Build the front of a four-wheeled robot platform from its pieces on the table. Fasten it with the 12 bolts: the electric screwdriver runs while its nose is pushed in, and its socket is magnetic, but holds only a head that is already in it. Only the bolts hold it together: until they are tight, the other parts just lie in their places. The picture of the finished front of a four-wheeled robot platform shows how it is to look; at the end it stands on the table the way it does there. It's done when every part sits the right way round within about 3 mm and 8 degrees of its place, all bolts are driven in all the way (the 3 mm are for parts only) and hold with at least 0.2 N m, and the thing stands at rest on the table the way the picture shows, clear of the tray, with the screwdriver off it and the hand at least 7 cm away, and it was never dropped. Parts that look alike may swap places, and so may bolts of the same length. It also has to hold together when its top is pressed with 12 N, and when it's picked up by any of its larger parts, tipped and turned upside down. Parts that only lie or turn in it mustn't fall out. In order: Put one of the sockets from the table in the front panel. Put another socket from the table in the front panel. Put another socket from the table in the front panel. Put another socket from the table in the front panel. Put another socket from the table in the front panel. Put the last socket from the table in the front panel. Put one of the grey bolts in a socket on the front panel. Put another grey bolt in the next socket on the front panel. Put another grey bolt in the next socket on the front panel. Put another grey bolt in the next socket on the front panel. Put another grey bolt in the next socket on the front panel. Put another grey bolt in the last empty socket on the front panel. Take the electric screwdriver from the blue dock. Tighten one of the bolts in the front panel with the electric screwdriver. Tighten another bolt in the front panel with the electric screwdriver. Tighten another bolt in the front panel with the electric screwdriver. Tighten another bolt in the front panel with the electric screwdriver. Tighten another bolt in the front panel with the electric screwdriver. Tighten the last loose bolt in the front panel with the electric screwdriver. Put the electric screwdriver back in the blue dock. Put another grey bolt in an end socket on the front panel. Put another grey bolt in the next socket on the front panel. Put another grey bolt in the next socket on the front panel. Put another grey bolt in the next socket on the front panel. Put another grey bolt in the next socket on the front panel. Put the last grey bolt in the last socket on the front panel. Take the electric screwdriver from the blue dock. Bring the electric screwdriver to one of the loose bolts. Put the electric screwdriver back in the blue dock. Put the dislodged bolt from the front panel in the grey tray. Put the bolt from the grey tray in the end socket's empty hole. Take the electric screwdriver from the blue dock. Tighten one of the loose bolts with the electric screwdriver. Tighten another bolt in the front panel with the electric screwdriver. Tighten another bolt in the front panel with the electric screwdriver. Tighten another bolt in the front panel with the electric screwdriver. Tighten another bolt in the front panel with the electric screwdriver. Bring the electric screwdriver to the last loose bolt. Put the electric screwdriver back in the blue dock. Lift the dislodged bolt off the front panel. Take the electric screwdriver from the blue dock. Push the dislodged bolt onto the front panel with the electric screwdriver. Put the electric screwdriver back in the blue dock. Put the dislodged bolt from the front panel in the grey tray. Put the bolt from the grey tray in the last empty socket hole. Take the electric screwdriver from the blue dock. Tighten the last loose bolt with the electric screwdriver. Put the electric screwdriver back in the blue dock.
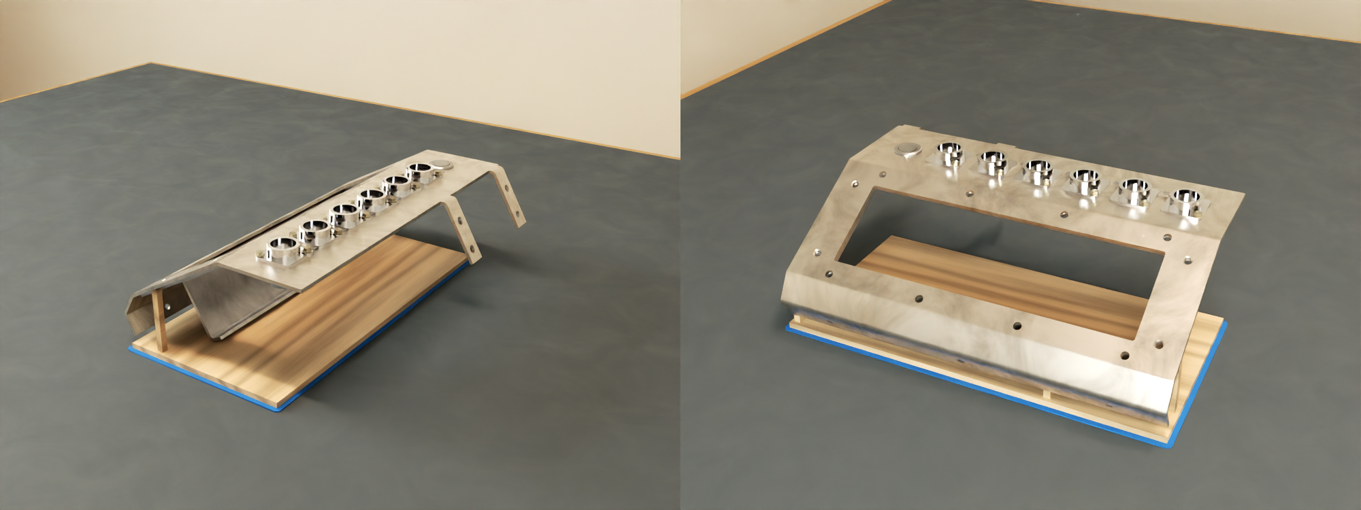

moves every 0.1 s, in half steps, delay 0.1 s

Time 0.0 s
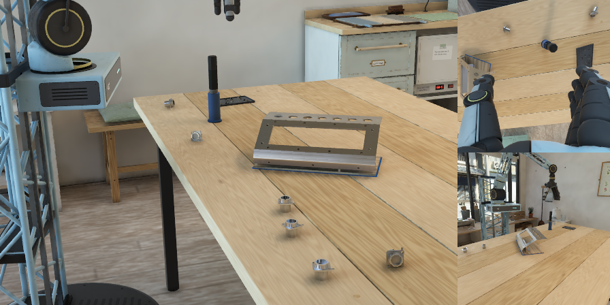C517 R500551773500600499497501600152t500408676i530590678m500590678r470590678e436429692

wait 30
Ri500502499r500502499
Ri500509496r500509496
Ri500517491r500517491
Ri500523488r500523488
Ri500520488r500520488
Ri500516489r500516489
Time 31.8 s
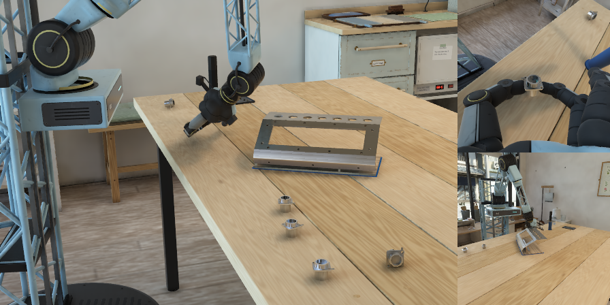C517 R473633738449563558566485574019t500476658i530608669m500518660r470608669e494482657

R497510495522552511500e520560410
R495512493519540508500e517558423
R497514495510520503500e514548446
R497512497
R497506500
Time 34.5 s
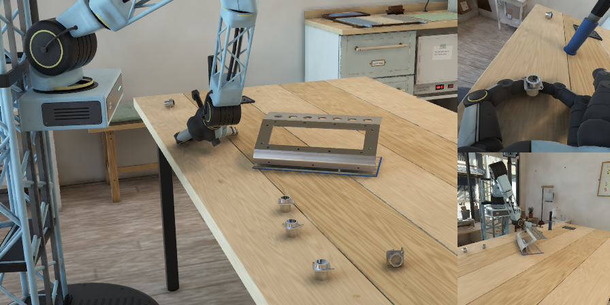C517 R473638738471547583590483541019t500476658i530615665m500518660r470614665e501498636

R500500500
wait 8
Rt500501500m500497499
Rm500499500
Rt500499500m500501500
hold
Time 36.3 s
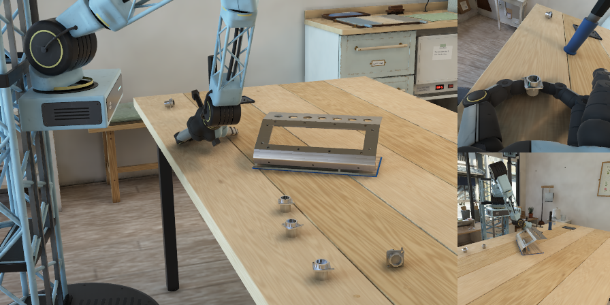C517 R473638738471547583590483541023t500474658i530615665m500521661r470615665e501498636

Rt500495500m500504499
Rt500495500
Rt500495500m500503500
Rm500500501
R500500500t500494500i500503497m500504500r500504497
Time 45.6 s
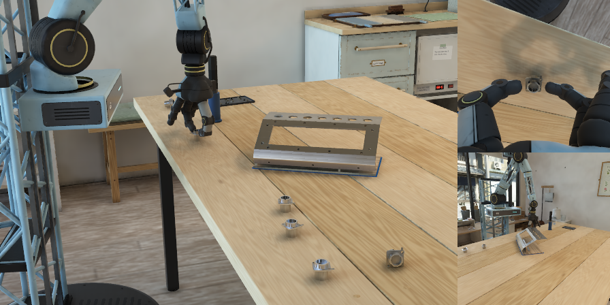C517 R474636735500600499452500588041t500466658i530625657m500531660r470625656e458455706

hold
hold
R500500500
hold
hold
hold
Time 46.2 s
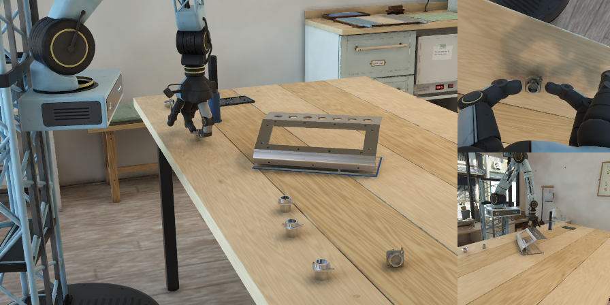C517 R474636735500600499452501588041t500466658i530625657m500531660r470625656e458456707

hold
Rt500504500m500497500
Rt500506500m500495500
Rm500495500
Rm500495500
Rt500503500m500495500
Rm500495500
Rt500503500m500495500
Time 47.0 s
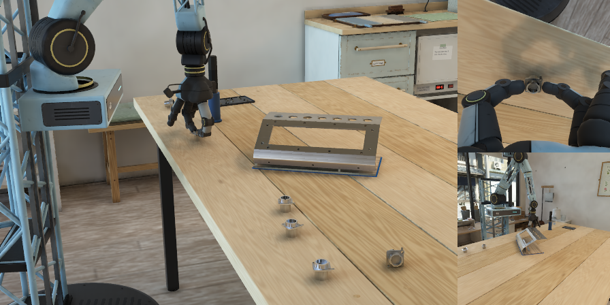C517 R474636735500600499452501588029t500472658i530625657m500525660r470625656e458456707

Rt500503500m500499500
Rt500499500
Rt500501499i500498502m500496498r500497503
Ri500493506m500494497r500493506
Rr500493506
Rt500503499i500492506r500492506
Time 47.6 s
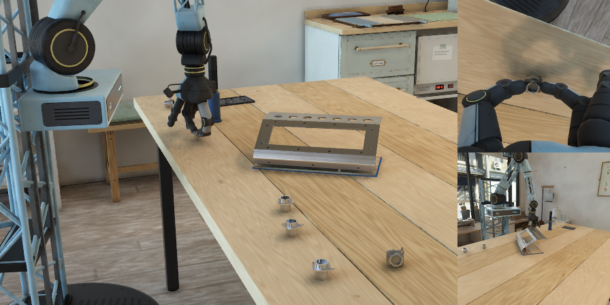C517 R473636736500600499452501588025t500473658i530621660m500521659r470621660e458456707

Ri500492506m500495499r500492506
Ri500492506r500492506
Ri500492505r500492505
Ri500492505m500497500r500492505
Ri500493504r500494504
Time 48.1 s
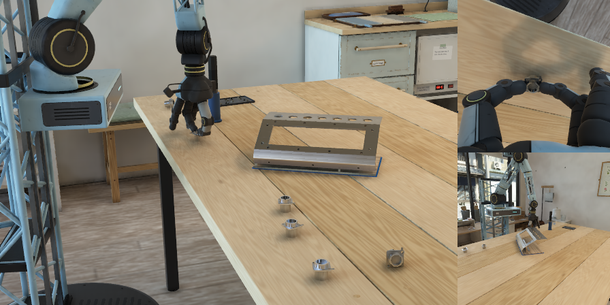C517 R474636736500600499452501588022t500474657i530609669m500520659r470609669e458456707

Ri500492504r500493504
hold
Rr500497501
Rr500497501
hold
R501492498
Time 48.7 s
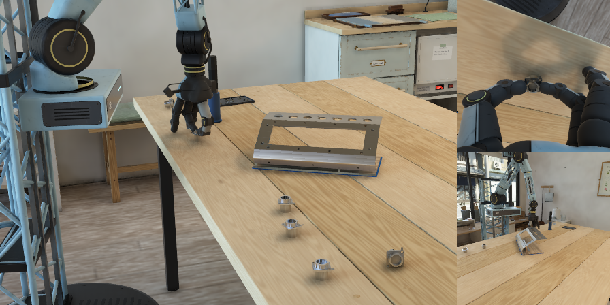C517 R474636736500600499452501588021t500475657i530600673m500520659r470600673e458456707

R504472495
R512446492500502500500t500503499m500496499e472466446
R523422485502508501500m500495499e457454430
R534410479502514501500
R542406475500520500500t500503499m500495498
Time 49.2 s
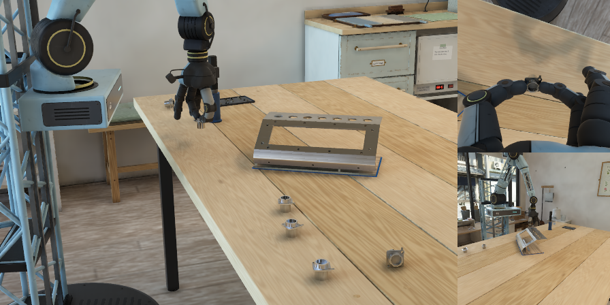C517 R477623733500600500455500589020t500475657i530600673m500519660r470600674e452449697

R546406473500526500500t500504499m500495498
R547408472500530500500
R551416467499532502500
R558426465499534502500
R567440460500536500500
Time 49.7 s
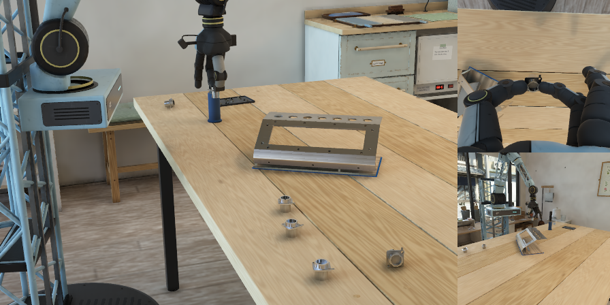C517 R490599725500600500480500598019t500476658i530600673m500519661r470600674e436439680

R577454455500536500500
R584472450499534502500
R586490447499532502500
R586504444500532500500
R586512441498530499500m500494497
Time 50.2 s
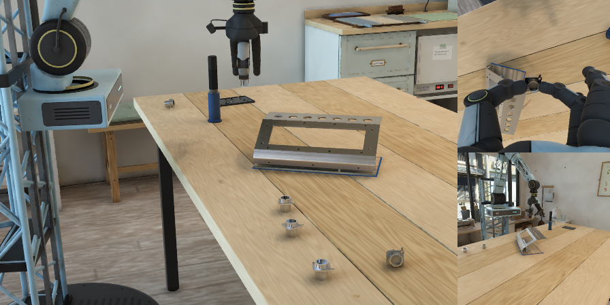C517 R511591712499600500512500599019t500476658i530600673m500519661r470600674e437439676

R587516443498524499500
R585522446500518497500
R579530449500512497500
R573540457
R557544467
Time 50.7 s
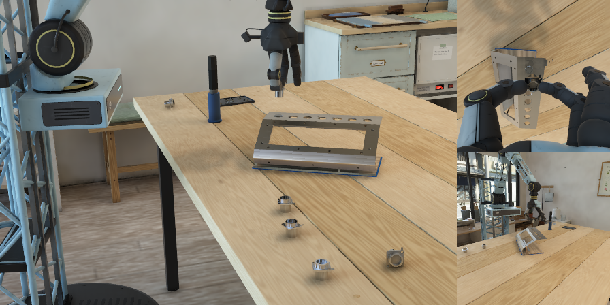C517 R534597698499600500530500595019t500476658i530600673m500519661r470600674e453446672

R531540479498500499500
R512528492
hold
hold
hold
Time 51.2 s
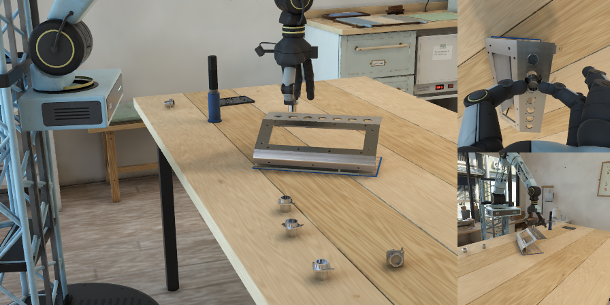C517 R541605694499600500530501595019t500476658i530600673m500519661r470600674e464452671

hold
hold
hold
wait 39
R500502500503502503500
R501506498506504508500
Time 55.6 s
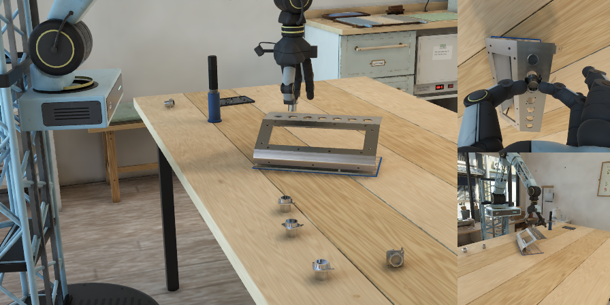C517 R540604694499600500530500595019t500476658i530600673m500519661r470600674e463452671

R504510495510506516500
R504510495510508519500
R504512495512508520500
R507508495512506526500
R509508495512502529500
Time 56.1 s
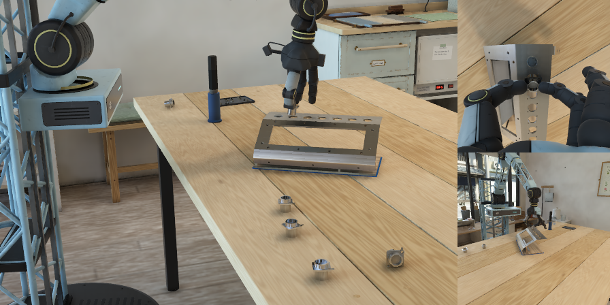C517 R540607694484598509536497593019t500476658i530600673m500518660r470600674e471457665

R507508498509500521500
R501506498
R500502500500500503500
R503504497
R505504497
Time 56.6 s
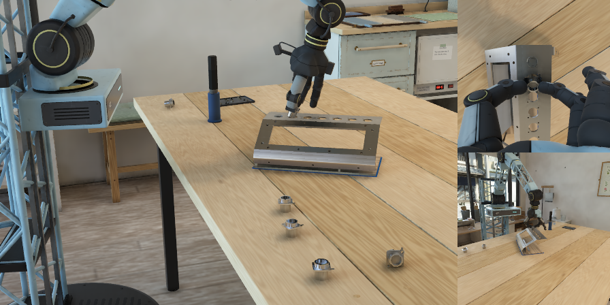C517 R541609693472595513537498593018t500476658i530600673m500518660r470600674e479464661

R504500498500500497500
R497500500496500486500
R493500502492500478500
R490500502491500474500
R493500502489500473500
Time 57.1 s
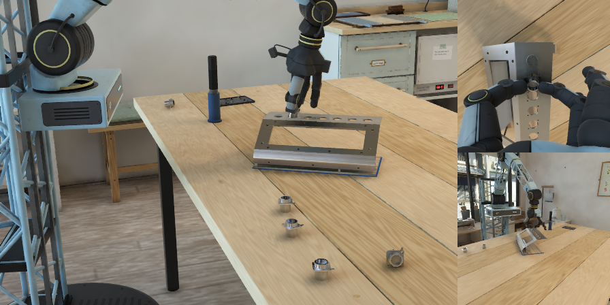C517 R541609693482598510536497593018t500476658i530600673m500518660r470600674e475461663

R492502501489500473500
R490504502491500477500
R492508501493500486500
R501500498502500504500
hold
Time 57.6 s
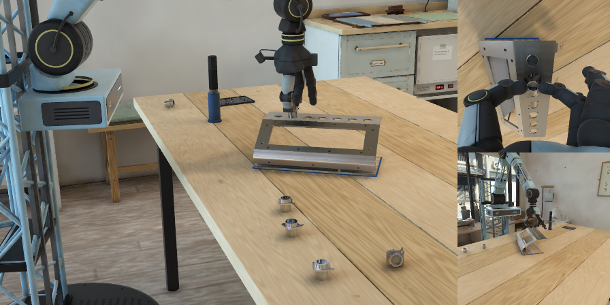C517 R541609694500600503536497593018t500476657i530600673m500518659r470600674e466454669

hold
hold
Rm500496499
hold
hold
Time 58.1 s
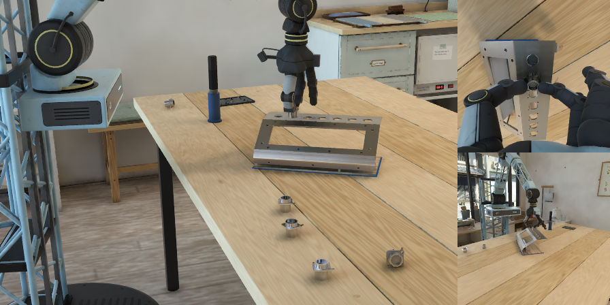C517 R541609693497600505536496593018t500476658i530600673m500518659r470600674e467455668

hold
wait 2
R500498500498498499500
R500494500497496497500
R499490502494494498500
R497486503493492496500
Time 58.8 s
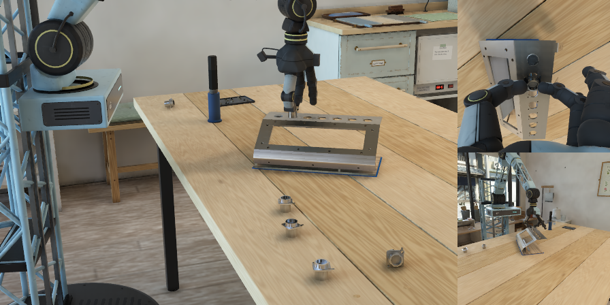C517 R541608693498600504535497594018t500476658i530600673m500517660r470600674e467454668

R497486503493494496500
R496490499
R497496500498500499500
R500498500
R500498500
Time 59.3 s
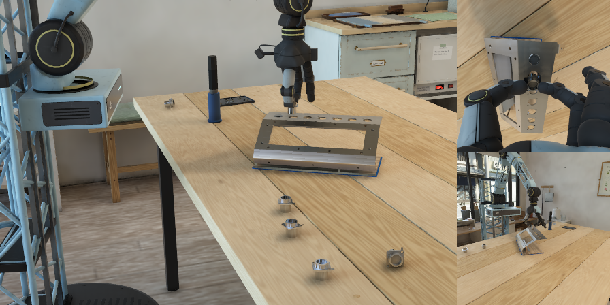C517 R540606693500600500531500595018t500476658i530600673m500517660r470600674e464452671

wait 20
Rm500497499
hold
hold
hold
hold
hold
R500500500502498504500
R503502500504498511500
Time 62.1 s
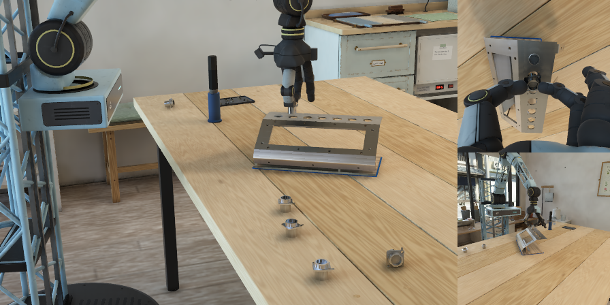C517 R540606693500600499531501595018t500476658i530600673m500517660r470600674e464452671

R506506499506500518500
R507508498506500521500
R507508498508500522500
R508508496510500529500
R508508496510500529500
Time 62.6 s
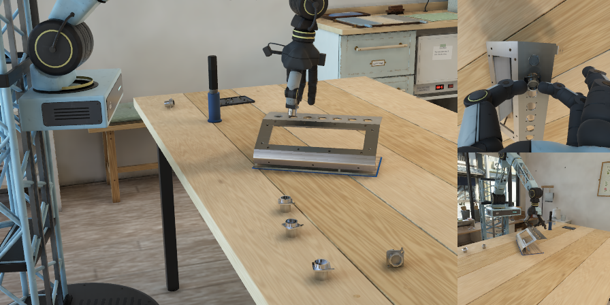C517 R541607693485599504530501595018t500476658i530600673m500517660r470600674e472458667

R507508498507500519500t500504498m500496499
R501506498
R501504498
R504502498
R504502498m500495498
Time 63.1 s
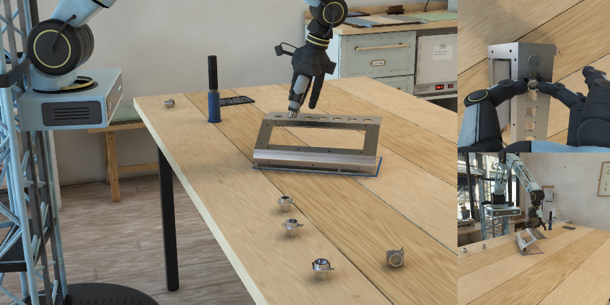C517 R542609693471595509530500595017t500477658i530600673m500518660r470600674e480465663

R503502497498500496500
R498502499494500485500
R494502501492500475500
R493500499492500472500m500495499
R493500499490500471500
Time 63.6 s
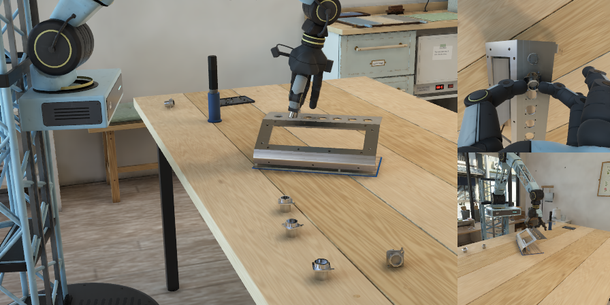C517 R542609693480598506530500595017t500477658i530600673m500518660r470600674e476461665

R493502499489500473500t500504498
R494502501492500478500
R498504499
R501506498498500496500
R501508498
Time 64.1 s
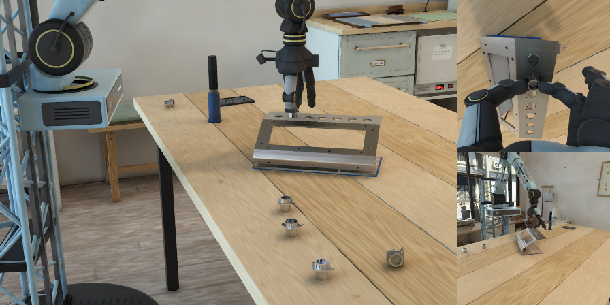C517 R541610694499600500530500595017t500477658i530600673m500518660r470600674e467455671

R500510500
R500512500
R500510500
R500508500
R500506500
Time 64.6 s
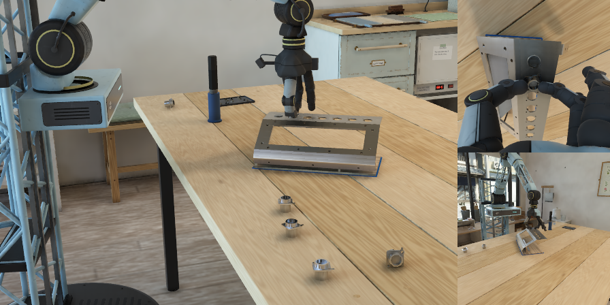C517 R541612693500600499530501595017t500477658i530600673m500518660r470600674e468455671

R500504500
R500504500
hold
hold
hold
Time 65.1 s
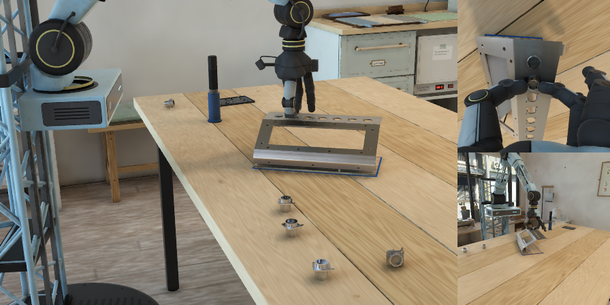C517 R541613693500600500530500595017t500477658i530600673m500517660r470600674e469456672

hold
hold
Rm500496499
Rm500495498
hold
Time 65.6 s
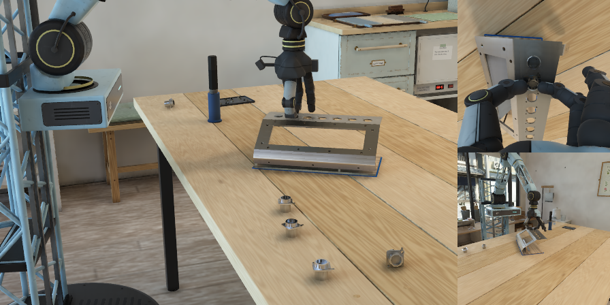C517 R541613694500600500530500595017t500477658i530600673m500517660r470600674e469456672

hold
R500500497t500503498
Rt500502499i500503499m500497499r500503498
Rt500497500i500511494m500504500r500512493
Rt500492500i500516490m500511501r500520488
Rt500491500i500519487m500513500r500518488
Rt500491500i500516488m500513501r500514490
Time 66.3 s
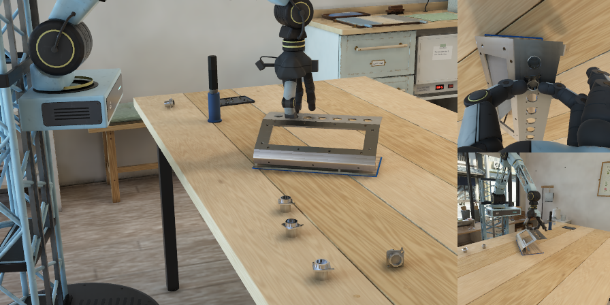C517 R541614693500600499530501595021t500475658i530609669m500519659r470610668e469456671

Rt500495500m500510501r500506494
Rt500498500m500503501r500505496
Ri500501499m500499500r500505496
Rr500503497
Rr500503497
